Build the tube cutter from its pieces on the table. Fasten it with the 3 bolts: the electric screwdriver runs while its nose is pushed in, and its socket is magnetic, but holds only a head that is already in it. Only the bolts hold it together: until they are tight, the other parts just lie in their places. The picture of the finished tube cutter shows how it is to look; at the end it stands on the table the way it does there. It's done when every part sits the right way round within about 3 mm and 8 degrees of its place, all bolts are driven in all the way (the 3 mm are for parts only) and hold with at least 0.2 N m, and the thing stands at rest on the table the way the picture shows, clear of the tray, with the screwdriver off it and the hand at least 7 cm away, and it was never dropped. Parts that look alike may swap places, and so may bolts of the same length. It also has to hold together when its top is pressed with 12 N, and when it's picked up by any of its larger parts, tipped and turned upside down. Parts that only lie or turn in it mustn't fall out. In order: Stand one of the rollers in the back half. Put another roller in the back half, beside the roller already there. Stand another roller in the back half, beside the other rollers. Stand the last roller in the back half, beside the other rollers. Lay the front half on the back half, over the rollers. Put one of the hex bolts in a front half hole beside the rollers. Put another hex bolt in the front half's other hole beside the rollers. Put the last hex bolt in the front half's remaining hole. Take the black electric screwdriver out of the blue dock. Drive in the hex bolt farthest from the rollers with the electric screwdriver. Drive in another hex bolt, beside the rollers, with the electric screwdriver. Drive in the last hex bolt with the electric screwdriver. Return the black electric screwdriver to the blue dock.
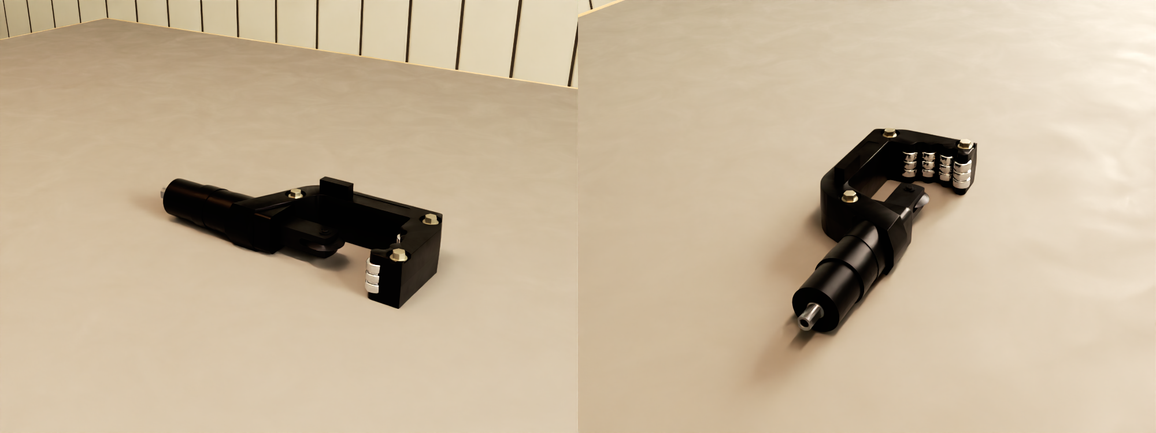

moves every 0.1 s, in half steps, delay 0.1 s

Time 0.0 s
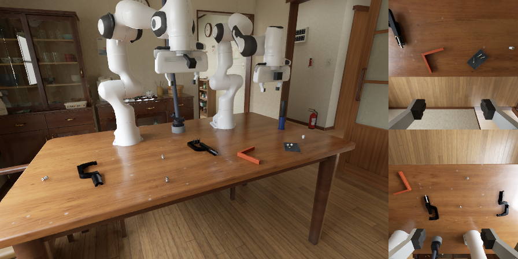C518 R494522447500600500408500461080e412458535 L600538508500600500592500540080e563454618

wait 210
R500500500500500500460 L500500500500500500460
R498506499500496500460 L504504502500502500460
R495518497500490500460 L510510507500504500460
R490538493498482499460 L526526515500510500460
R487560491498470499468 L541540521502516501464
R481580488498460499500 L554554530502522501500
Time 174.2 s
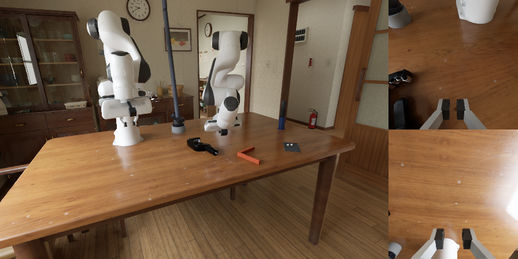C518 R434565458500600501413501451026e391454551 L543598531490571569599500515009e558471574

L588502490481448493500
L590502489482448491500
L593502489483448489500
L594500491484446487500
L596500492485448486500
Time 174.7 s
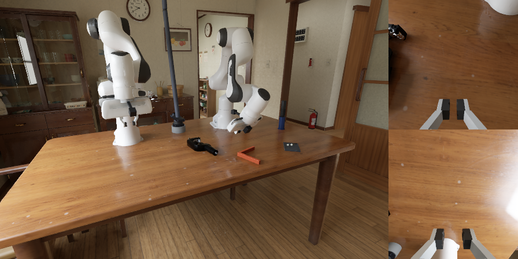C518 R434565458500600501413501451026e391454551 L566599528467583545580499560009e567466582

L596502492486448484500
L592502490488448483500
L589502491489448481500
L591502492491448482500
L595502494492448480500
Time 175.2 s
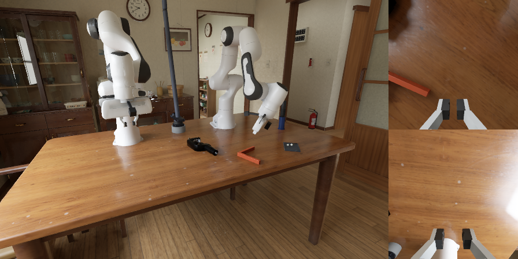C518 R434565458500600501413501451026e391454551 L591599525464592518543499590009e573464587

L597502495495448479500
L595500494497448479500
L595498494499448479500
L598498493501448480500
L596502492504448479500
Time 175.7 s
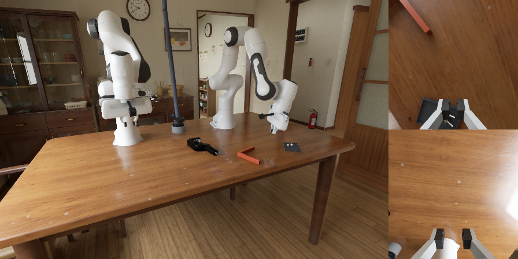C518 R434565458500600501413501451026e391454551 L616599524477597499495500600009e577465587

L590512494505448480500
L580522493505450480500e503528454
L567534496507456481500
L550538494507464486500
L533534496507474490500
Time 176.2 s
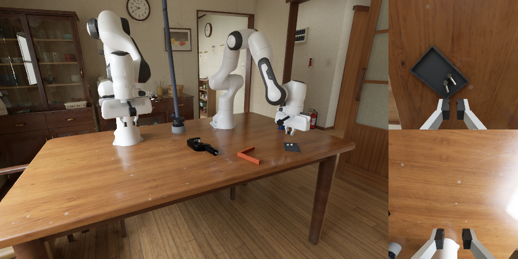C518 R434565458500600501413501451026e391454551 L639603523495600497451500587009e579471578

L516522495504486493500
L506510496502494496500
hold
hold
hold
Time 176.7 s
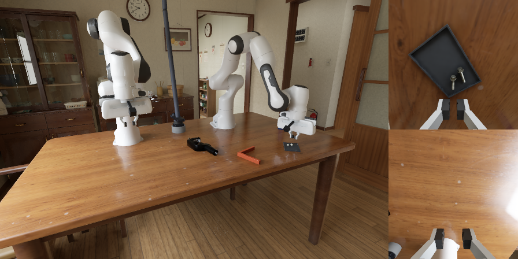C518 R434565457500600501413501451026e391454551 L644608522500600501439499579009e580475572

L498500499
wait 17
L500506500
L501514498
L500524500
L500530500
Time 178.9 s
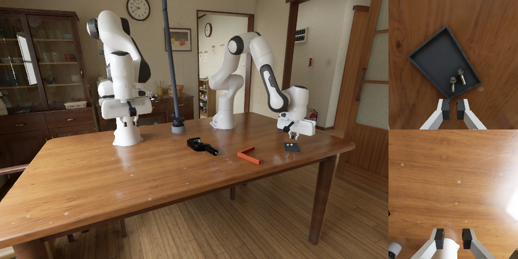C518 R434565458500600501413501451026e391454551 L643610522500600501439499579009e580476571

L498530499
L498526499
L500520500
L500516500
L498510499
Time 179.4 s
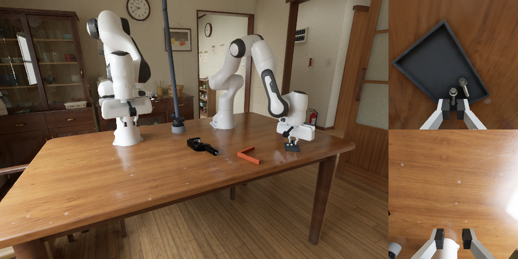C518 R434565458500600501413501451026e391454551 L643616522500600501439499579009e582480568

hold
L500502500
L502502501500500500490
hold
L500498500
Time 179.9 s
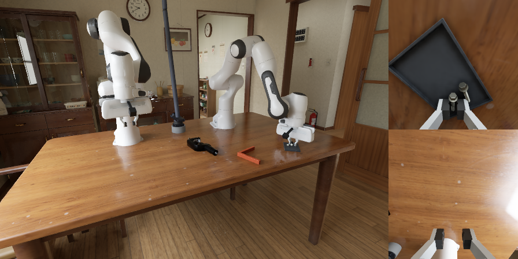C518 R434565458500600501413501451026e391454551 L643618522500600501439499579009e583481567

hold
hold
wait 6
L500496500
L501492498
L497486492
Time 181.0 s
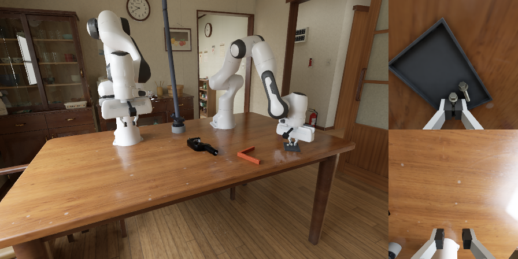C518 R434565458500600501413501451026e391454551 L643618522500600501439499579004e582481567

L493484483
L487486473
L485492468
L486500466
L488506471
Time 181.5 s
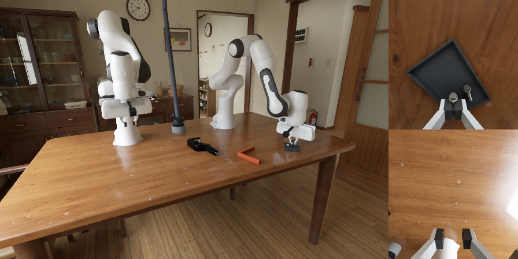C518 R434565458500600501413501451026e391454551 L641614517500600501439499579004e580480567

L493512483
L496512489
L499512497
L499508497
L501504498
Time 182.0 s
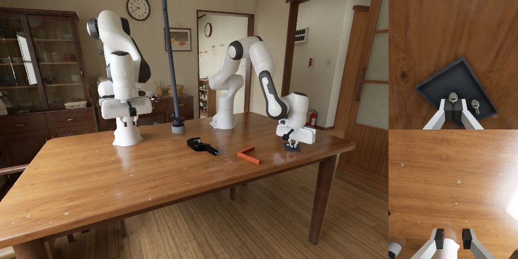C518 R434565458500600501413501451026e391454551 L639617512500600501439499579004e579483564

hold
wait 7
L500500500500500500514
L500500500500500500509
hold
hold
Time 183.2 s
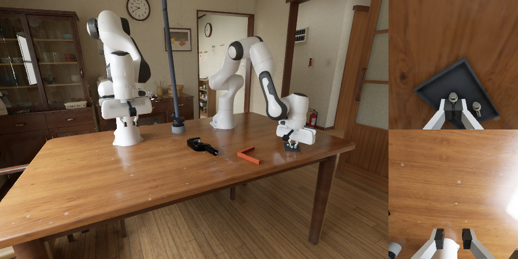C518 R434565458500600501413501451026e391454551 L639618512500600501439499579009e580483564

L500498500
L500494500
L500488500
L501476503502500496500
L504466504506500492506
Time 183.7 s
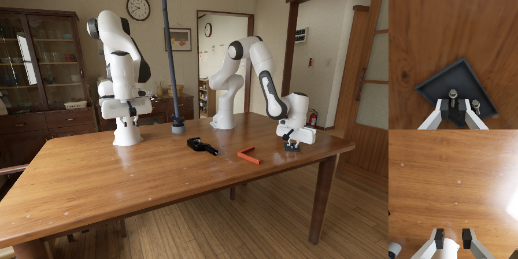C518 R434565458500600501413501451026e391454551 L639616512500600501439499579013e579483565

L507460504510500485500
L508460506513500484500
L506470505512502486500
L506484505510500489500
L504494502506500492500
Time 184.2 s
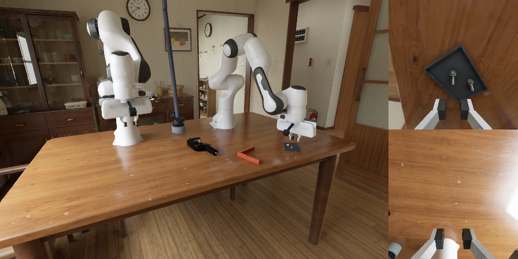C518 R434565458500600501413501451026e391454551 L641607514510599508439500579019e572479567

hold
L500500500
hold
hold
hold
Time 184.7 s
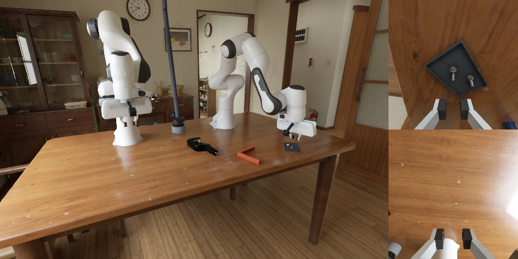C518 R434565458500600501413501451026e391454551 L642606514514598511439500579019e569479566

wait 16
L498504499
L494512495504500497500
L489520490506500492500
L482528487508500488500
R500500500 L482532487508500488500
L486534488507502490500
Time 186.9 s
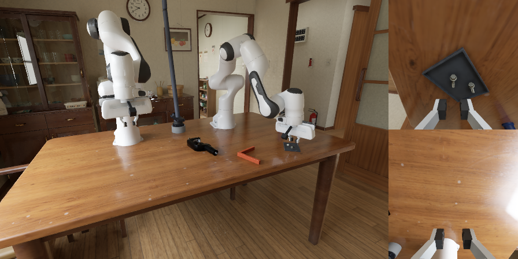C518 R434565458500600501413501451026e391454551 L639610512518597515439500579019e566482562

L493528492505500494500
L497520496
L498514499
L499510502
hold
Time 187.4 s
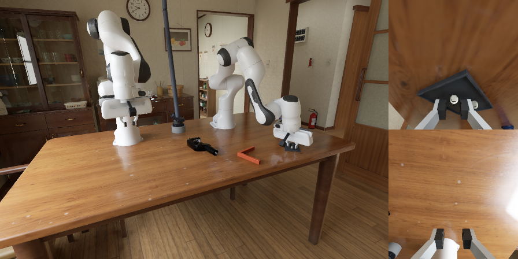C518 R434565458500600501413501451026e391454551 L637617510523596518439499579019e563488558

L500500500
L500500500500500500481
hold
hold
hold
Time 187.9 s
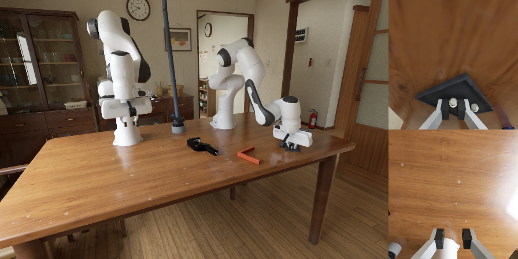C518 R434565458500600501413501451026e391454551 L637617510523596518439499579011e563489557

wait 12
L500496500
L500490500
L493480501497502501500
L480474504496502504500
L461472507493504510500
L436478515489506517500
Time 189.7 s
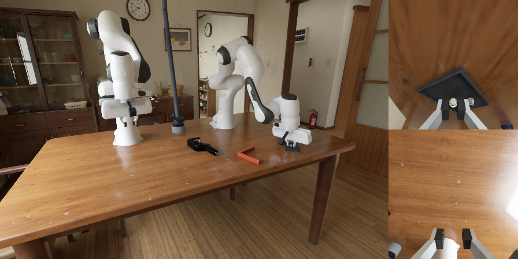C518 R434565458500600501413501451026e391454551 L635614511522596516440500580011e562485560

L414484519485510521500
L402486522482512527500
L393488522483512529500
L392490524484512532500
L390492528484512532500
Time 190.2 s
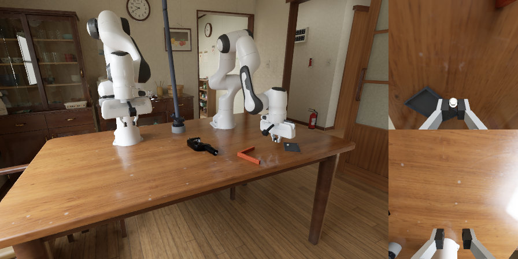C518 R434565457500600501413501451026e391454551 L613609516504600502447501585011e566472573

L391490530484512532500
L388490527486512533500
L388490527486512533500
L388492527487512534500
L388492527487512534500
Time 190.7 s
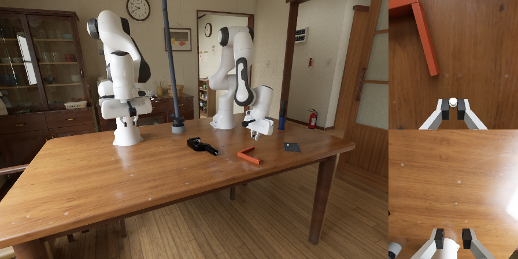C518 R434565458500600501413501451026e391454551 L584607523476596488457501590011e568464585

L388492527487512534500
L387492528487512534500
L386492526488514537500
L387492524490514538500
L389492525491512536500
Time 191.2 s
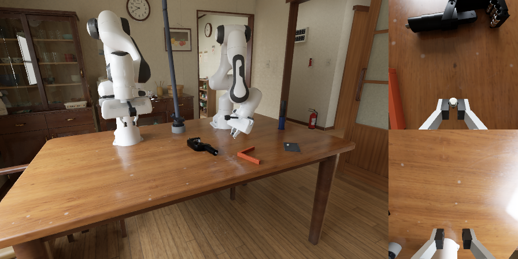C518 R434565458500600501413501451026e391454551 L555604530448583481467501594011e565461591

L386494530491512536500
L386492530491512536500
L390490528493514537500
L394490525494514535500
L398494525494512535500
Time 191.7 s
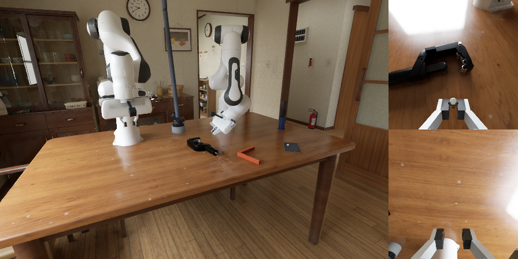C518 R434565458500600501413501451026e391454551 L526602538424562482478500597011e561462589

L413498521495508529500
L434504516497506523500
L458506508499506515500
L481508502
hold
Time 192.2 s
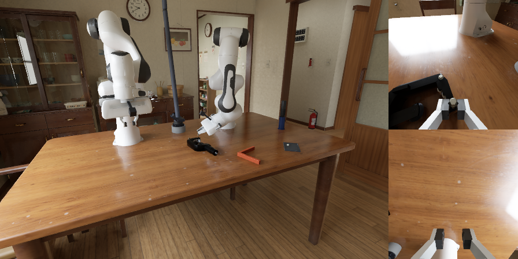C518 R434565458500600501413501451026e391454551 L506602543411543487485500599011e560467580

L500502500
hold
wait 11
L503502499
L504504497
L504504497
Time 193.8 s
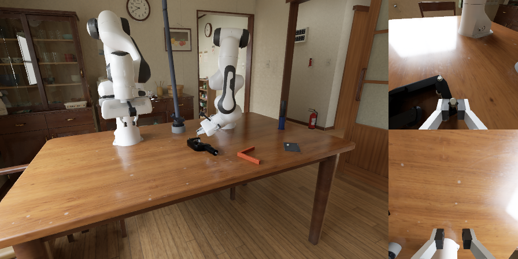C518 R434565458500600501413501451026e391454551 L506603542410543487486500599011e560467579

L503504499
hold
L500502500
hold
L500502500
L500502500
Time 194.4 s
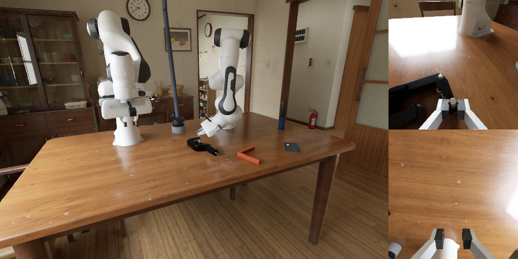C518 R434565458500600501413501451026e391454551 L507604542410543487486500599011e561468578

hold
hold
L498502499
hold
L501502498
hold
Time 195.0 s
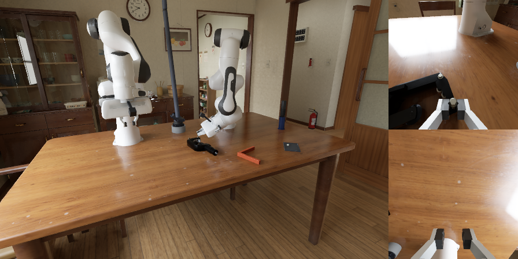C518 R434565458500600501413501451026e391454551 L506605542410543487486500599011e561469577

L502502501
hold
L499502502
hold
hold
L501500498
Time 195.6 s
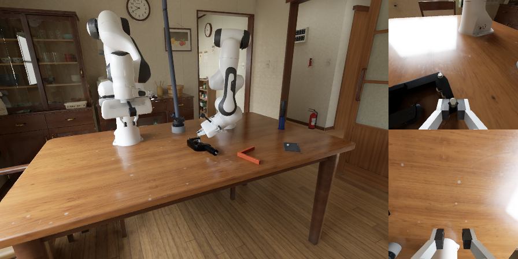C518 R434565458500600501413501451026e391454551 L507605542410543487486500599011e561469577

hold
L500502500
hold
hold
L500500500
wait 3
Le510502498
hold
hold
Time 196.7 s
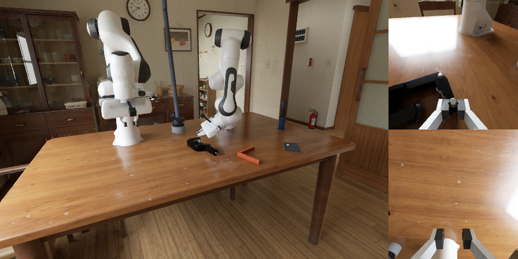C518 R434565458500600501413501451026e391454551 L507605542410543487486500599011e561469577

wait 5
L500502500
L500504500
L500506500
L500506500
L500506500
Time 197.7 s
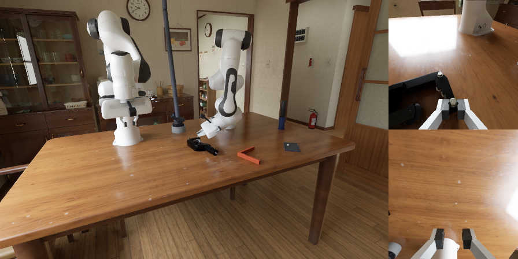C518 R434565458500600501413501451026e391454551 L507606542410543487486500599011e562470576

hold
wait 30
L500500500499500502515
L500500500499500502506
hold
hold
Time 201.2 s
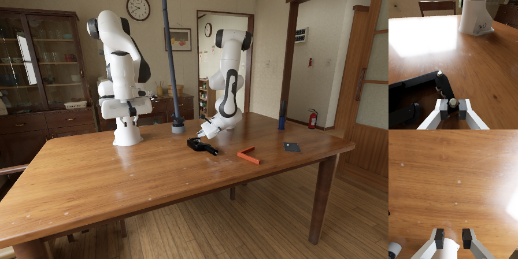C518 R434565458500600501413501451026e391454551 L507607542410542487486500599021e563471575

hold
L500496500
L502490501500500500496
L510482498499498497500
L521476495501496494500
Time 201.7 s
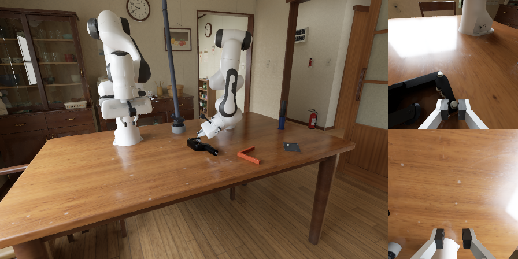C518 R434565458500600501413501451026e391454551 L507606542410542487486500599013e562470576

L543478490504492488500
L567484487504488484500
L590494485504484479500
L604502485505482476500
L611508484507480472500
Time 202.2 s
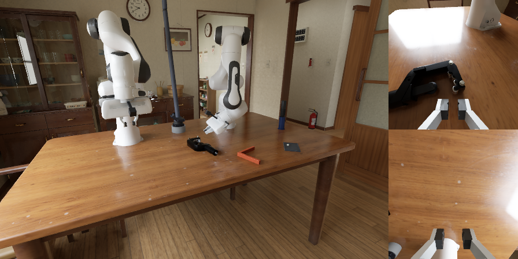C518 R434565457500600501413501451026e391454551 L520601539417552481477500597013e563463586

L615506481509478473500
L613506481509478473500
L613506481512480472500
L610506481512480472500
L611508484513480473500
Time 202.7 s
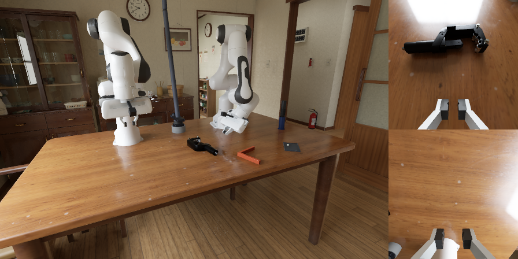C518 R434565458500600501413501451026e391454551 L550603535436572472459499591013e566460593

L609510483513480473500
L612508482515478474500
L612506482515478474500
L615506481514478476500
L615508481516480477500
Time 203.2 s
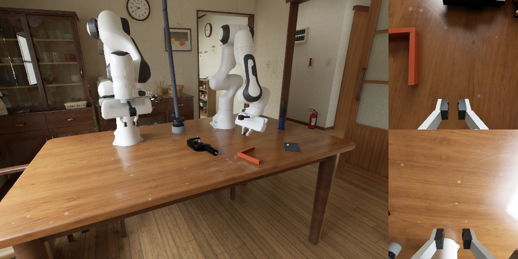C518 R434565458500600501413501451026e391454551 L579605531460587473443499582013e571461592

L615508481519480476500
L613506481519480476500
L614506483518478478500
L614506483520478479500
L614508483522480479500
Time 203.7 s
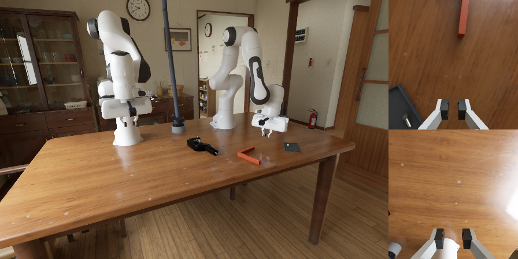C518 R434565458500600501413501451026e391454551 L609606526482597483428499570013e576465586

L606506484519482480500
L594504487517484484500
L571502489513488487500
L548502493510490489500
L524502496
